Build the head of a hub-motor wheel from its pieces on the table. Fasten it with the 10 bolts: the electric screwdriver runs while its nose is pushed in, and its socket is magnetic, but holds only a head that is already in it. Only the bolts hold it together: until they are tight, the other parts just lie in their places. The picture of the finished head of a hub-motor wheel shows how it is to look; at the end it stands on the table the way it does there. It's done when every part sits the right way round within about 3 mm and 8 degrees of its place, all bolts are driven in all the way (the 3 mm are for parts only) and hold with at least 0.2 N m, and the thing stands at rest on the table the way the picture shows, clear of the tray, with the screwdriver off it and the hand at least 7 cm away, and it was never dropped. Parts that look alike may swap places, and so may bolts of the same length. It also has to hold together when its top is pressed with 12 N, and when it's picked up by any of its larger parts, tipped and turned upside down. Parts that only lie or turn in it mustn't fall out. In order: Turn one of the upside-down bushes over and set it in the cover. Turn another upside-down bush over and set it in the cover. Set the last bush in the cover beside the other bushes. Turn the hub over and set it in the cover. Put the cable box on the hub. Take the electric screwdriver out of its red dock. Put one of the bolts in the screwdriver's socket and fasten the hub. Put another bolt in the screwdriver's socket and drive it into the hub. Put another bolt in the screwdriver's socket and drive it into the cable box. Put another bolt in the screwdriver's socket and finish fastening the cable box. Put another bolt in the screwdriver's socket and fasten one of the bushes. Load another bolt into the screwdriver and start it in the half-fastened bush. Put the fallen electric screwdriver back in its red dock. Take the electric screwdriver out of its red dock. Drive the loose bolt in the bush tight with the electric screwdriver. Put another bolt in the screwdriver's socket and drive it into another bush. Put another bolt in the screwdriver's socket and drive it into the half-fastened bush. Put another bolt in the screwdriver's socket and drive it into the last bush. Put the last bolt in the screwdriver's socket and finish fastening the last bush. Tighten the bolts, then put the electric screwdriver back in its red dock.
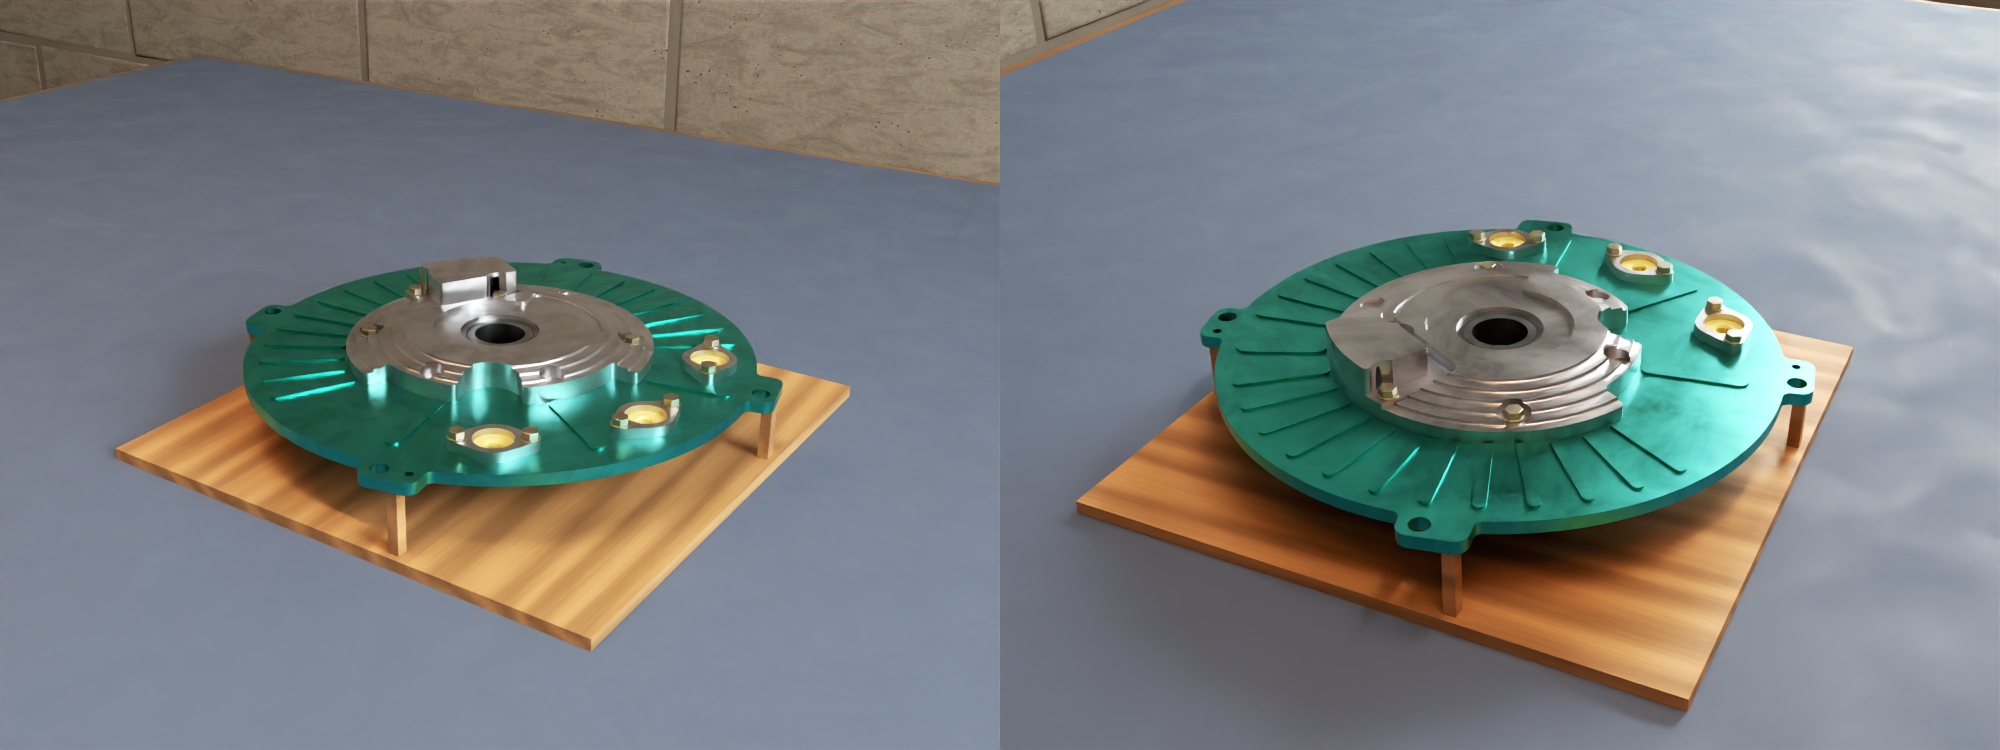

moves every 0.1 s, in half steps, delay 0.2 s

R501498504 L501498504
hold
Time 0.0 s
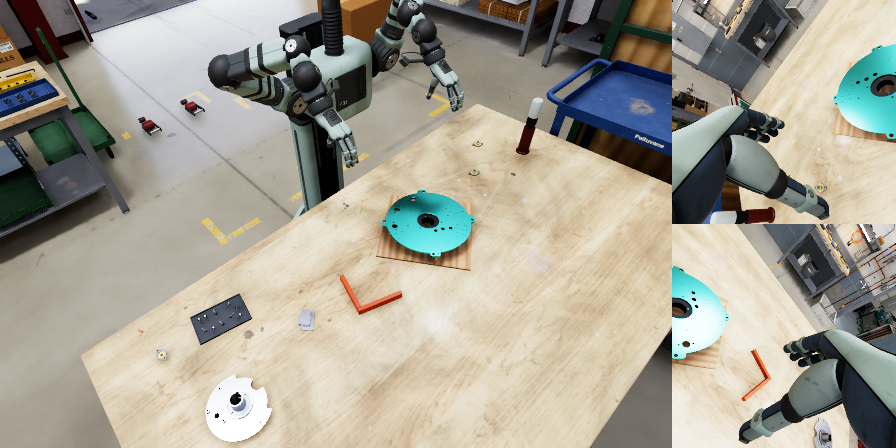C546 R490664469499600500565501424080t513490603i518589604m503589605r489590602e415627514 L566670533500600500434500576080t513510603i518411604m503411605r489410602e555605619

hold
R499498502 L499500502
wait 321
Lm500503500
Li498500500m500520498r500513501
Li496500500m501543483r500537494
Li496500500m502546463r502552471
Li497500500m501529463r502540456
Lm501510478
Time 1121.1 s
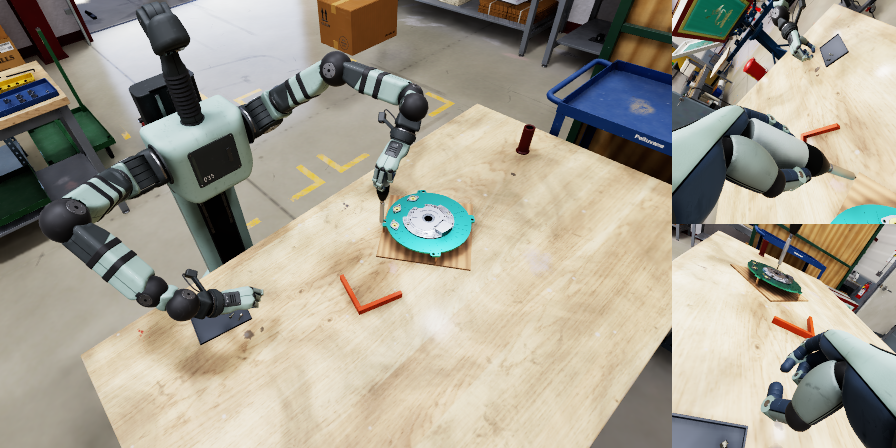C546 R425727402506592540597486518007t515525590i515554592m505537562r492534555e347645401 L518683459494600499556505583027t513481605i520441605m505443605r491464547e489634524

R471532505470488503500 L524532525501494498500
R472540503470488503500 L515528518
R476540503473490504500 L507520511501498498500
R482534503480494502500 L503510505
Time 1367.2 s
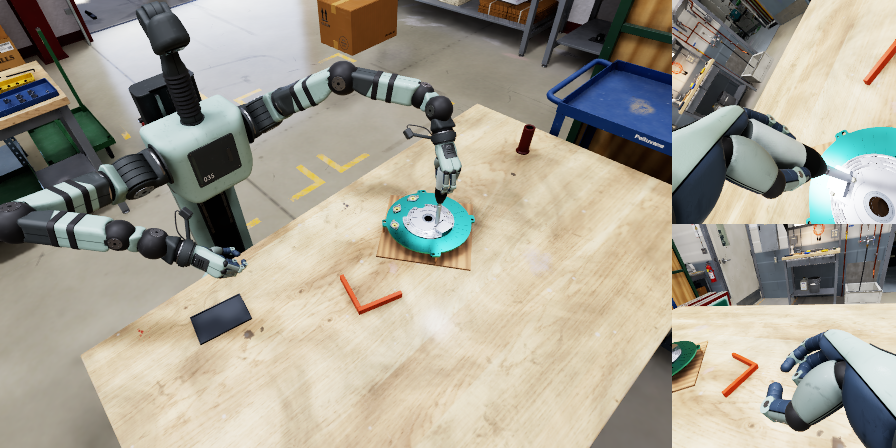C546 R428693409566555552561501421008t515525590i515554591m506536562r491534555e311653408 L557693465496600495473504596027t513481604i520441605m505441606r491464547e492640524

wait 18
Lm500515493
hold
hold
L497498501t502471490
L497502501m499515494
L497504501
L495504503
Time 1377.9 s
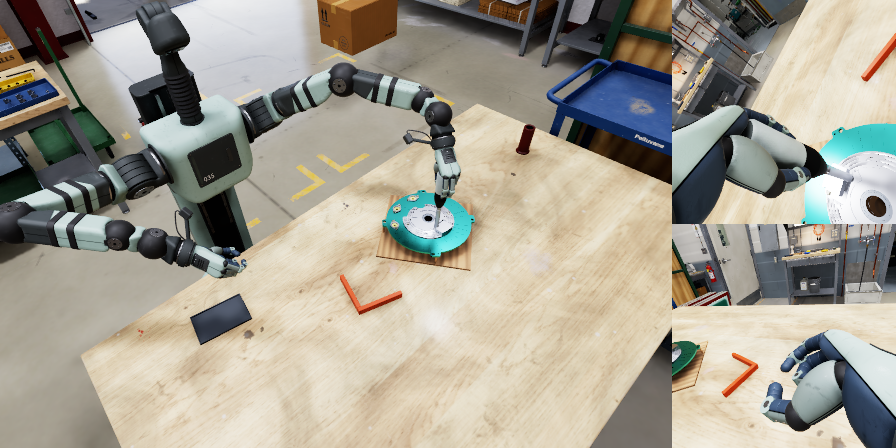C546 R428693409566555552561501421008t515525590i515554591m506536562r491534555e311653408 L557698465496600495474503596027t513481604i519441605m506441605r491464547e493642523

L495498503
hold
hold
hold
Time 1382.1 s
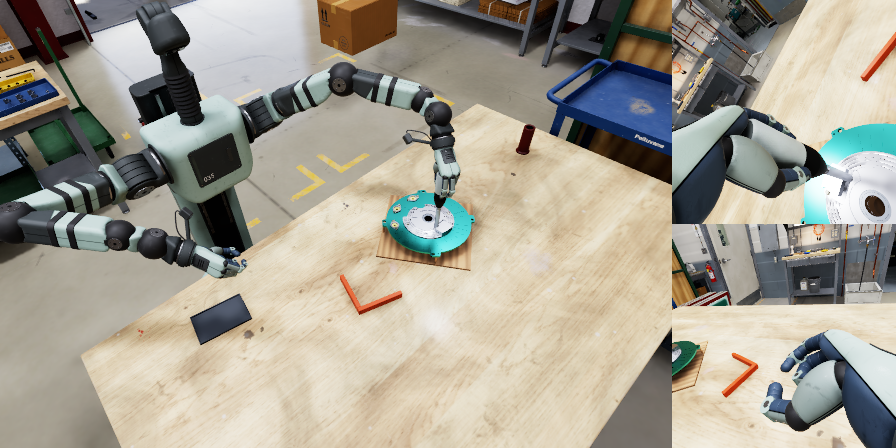C546 R428693409566555552561501421008t515525590i515554591m506536562r491534555e311653408 L557697465496600495474503596027t513481604i520441605m505441605r491464547e492641523

hold
hold
hold
hold
hold
hold
hold
hold
Lt502471490
hold
hold
Lt502471489
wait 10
Lt501471489
hold
hold
hold
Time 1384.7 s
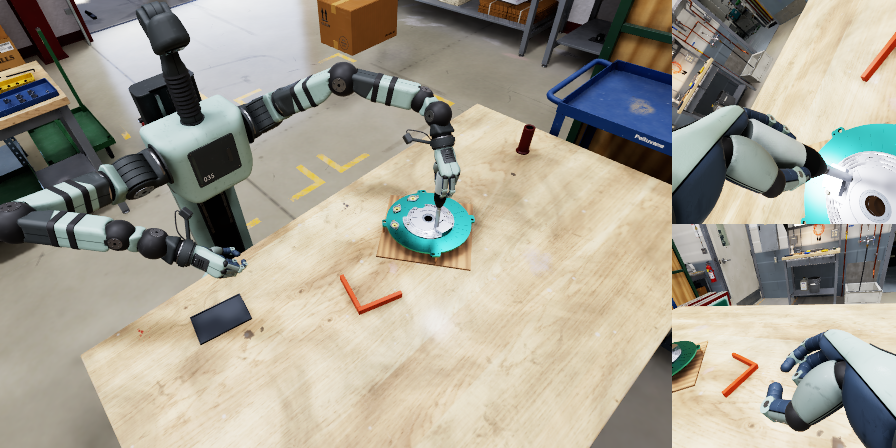C546 R428693409566555552561501421008t515525590i515554591m506536562r491534555e311653408 L557697465496600495474504596027t512481604i520441605m505441605r491464547e492641523

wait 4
Lt503471489
hold
hold
L495498503i498515495
hold
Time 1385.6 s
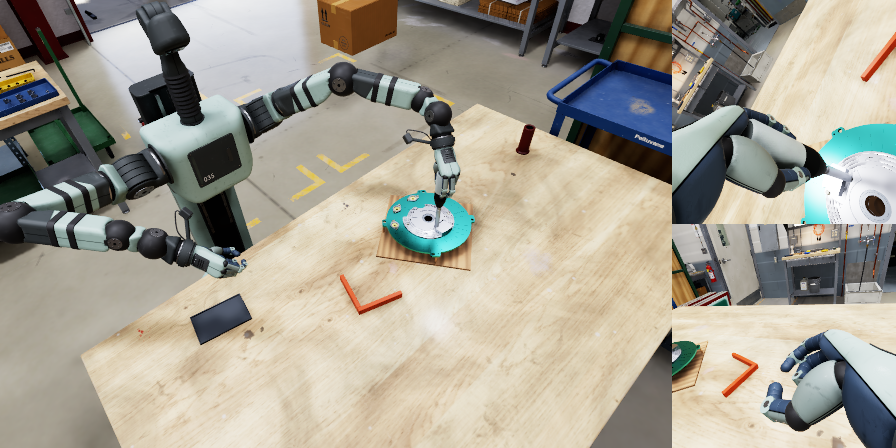C546 R428693409566555552561501421008t515525590i515554591m506536562r491534555e311653408 L557697465496600495473503596027t512481604i520441605m505441605r491464547e492641523

L495498503
Lm501514495
L495498503
hold
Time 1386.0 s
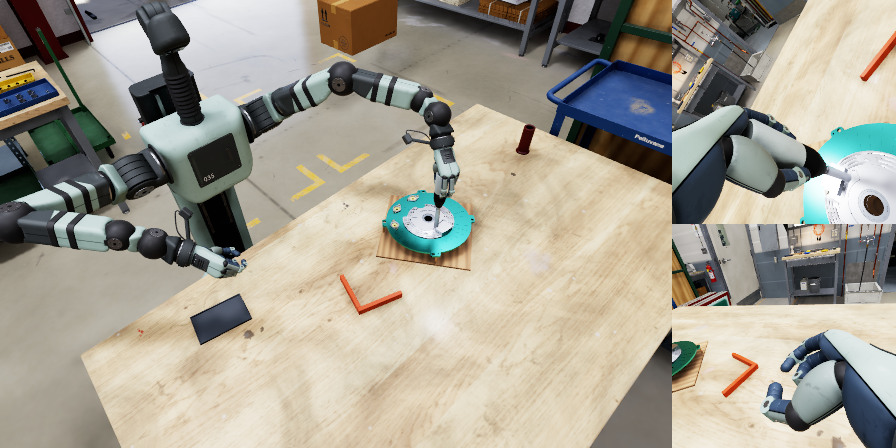C546 R428693409566555552561501421008t515525590i515554591m506536562r491534555e311653408 L556698465496600495473503596027t512481604i520441605m505441605r491464547e492641523

hold
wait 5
Lt503471489i497514496
hold
hold
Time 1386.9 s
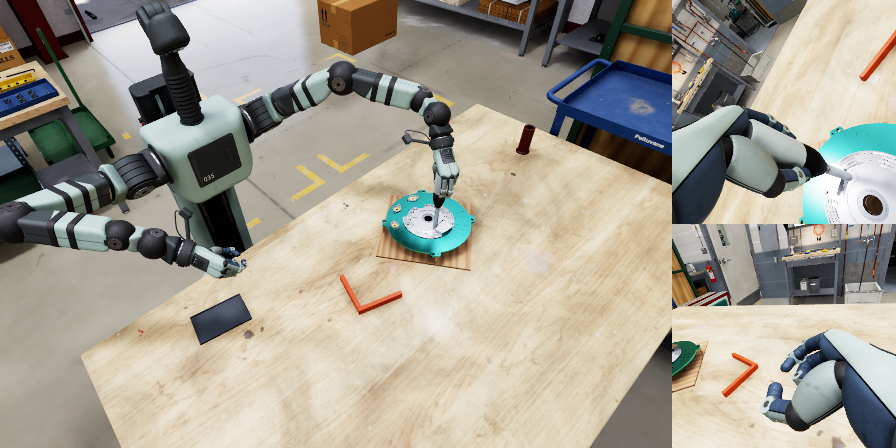C546 R428693409566555552561501421008t515525590i515554591m506536562r491534555e311653408 L556698465496600495474503596027t512481604i520441605m506441605r491464547e492640523

hold
Lt503471489
hold
hold
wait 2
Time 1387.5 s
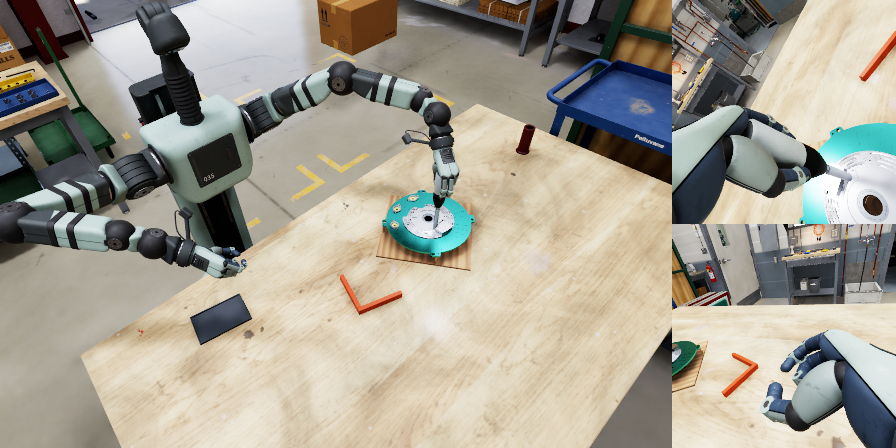C546 R428693409566555552561501421008t515525590i515554591m506536562r491534555e311653408 L556698465496600495474503596027t513481604i519441605m506441605r491464547e492640523

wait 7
Lt504471489
hold
Lt503471489
hold
hold
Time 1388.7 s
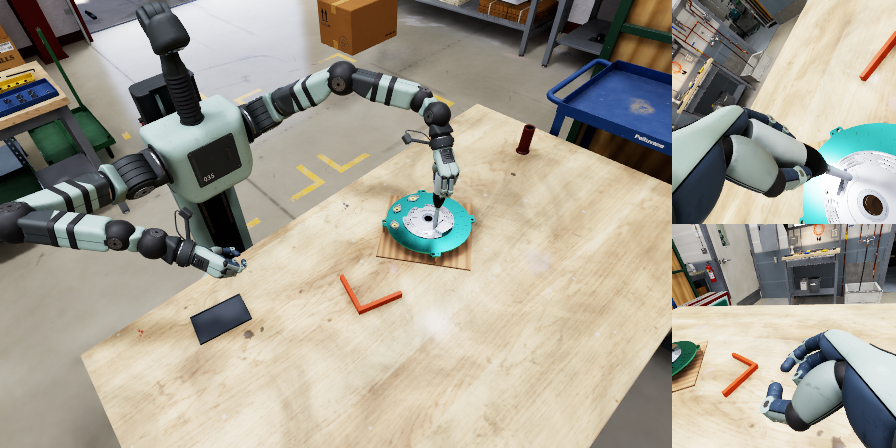C546 R428693409566555552561501421008t515525590i515554591m506536562r491534555e311653408 L556698465496600495474503596027t514481604i519441605m506441605r491464547e492640523

hold
hold
Lm498514495
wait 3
Lt501471489
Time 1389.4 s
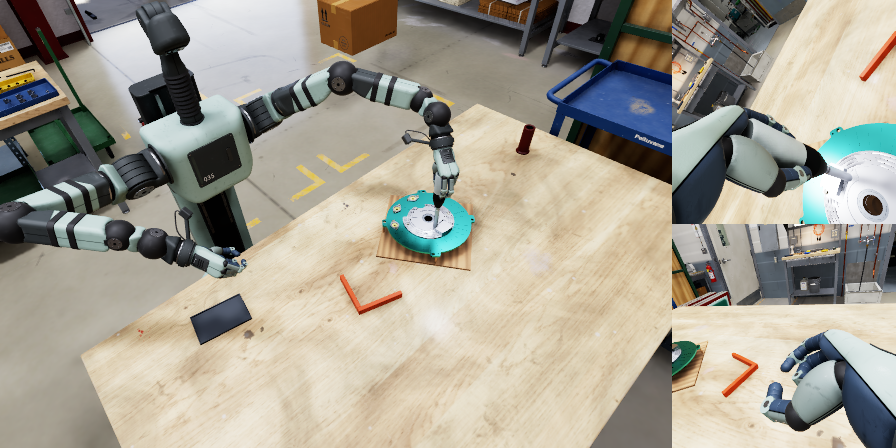C546 R428693409566555552561501421008t515525590i515554591m506536562r491534555e311653408 L556698465496600495474503596027t514481604i519441605m505441605r491464547e492640523

L497496501
L497492501
L497490501i499514496
L496490501t501471489
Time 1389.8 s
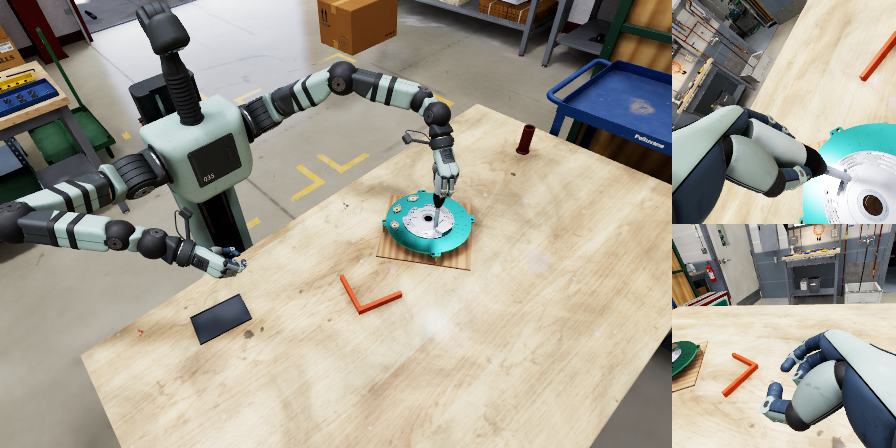C546 R428693409566555552561501421008t515525590i515554591m506536562r491534555e311653408 L556698465496600495474503596027t514481604i519441605m504441605r491464547e492640523

Lm501514494
hold
Lt501471489
hold
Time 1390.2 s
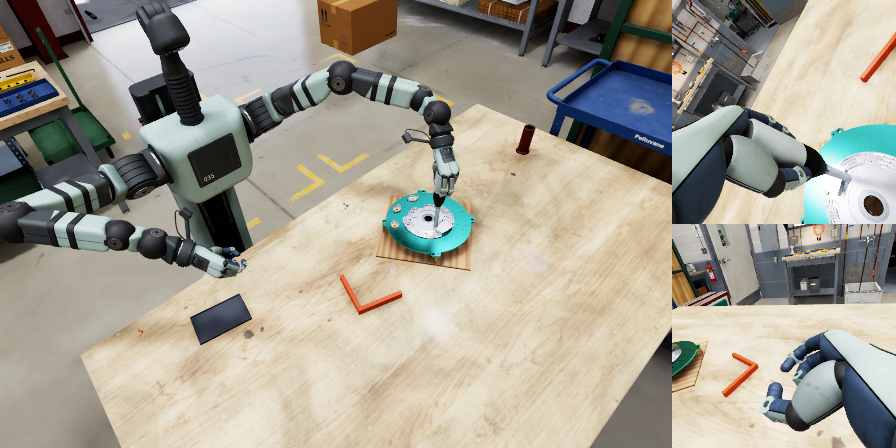C546 R428693409566555552561501421008t515525590i515554591m506536562r491534555e311653408 L556697465496600495473503596027t513481604i520441605m505441605r491464547e492640523

hold
hold
hold
hold
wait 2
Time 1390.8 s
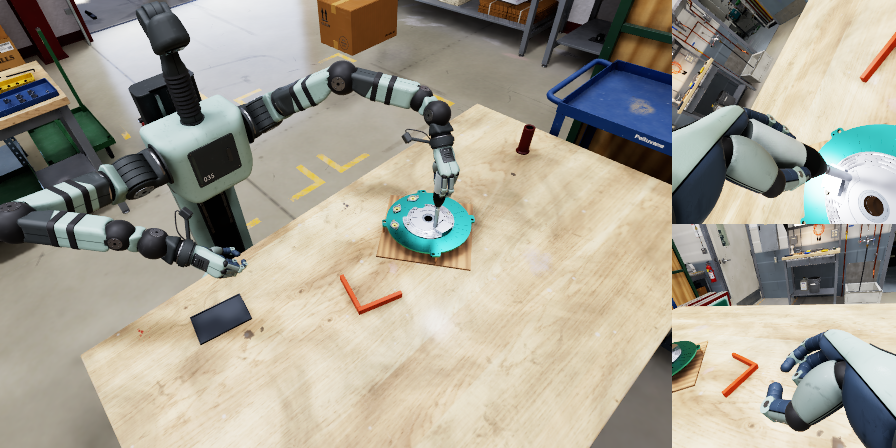C546 R428693409566555552561501421008t515525590i515554591m506536562r491534555e311653408 L556697465496600495474503596027t513481604i520441605m506441605r491464547e492640523

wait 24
L497496501
L499498502
L501498503
hold
hold
L497496501
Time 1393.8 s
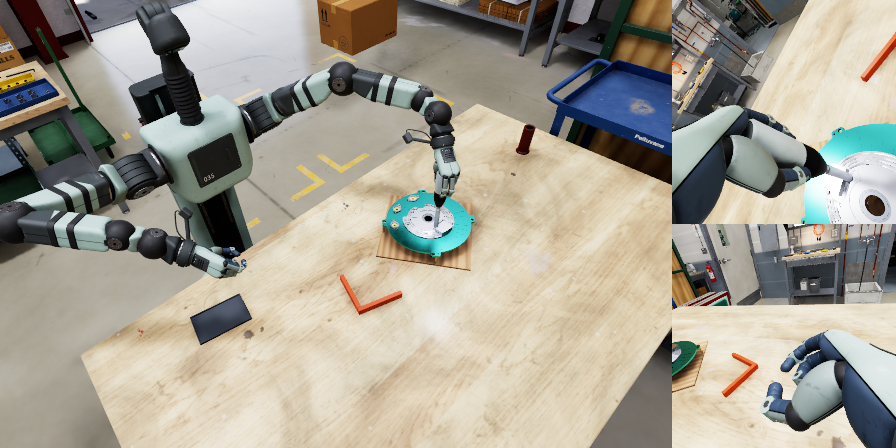C546 R428693409566555552561501421008t515525590i515554591m506536562r491534555e311653408 L557697465496600495474504596027t513481604i520441605m506441605r491464547e492641523

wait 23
Li499513496m499515494
hold
hold
hold
hold
hold
hold
hold
hold
hold
L497496503
hold
L497498501
L497500501
L497500501
